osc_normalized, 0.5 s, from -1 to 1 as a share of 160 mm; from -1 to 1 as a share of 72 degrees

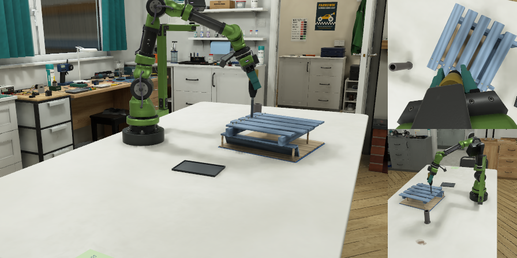R 405 200 225, 38 17 -91, 41 -91 0, 41. Camera 847 -1303 430, -42 88 -24, 90 43 0

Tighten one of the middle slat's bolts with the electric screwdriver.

[-0.004, 0.003, -0.011, 0.000, 0.000, 0.000, 0.57]
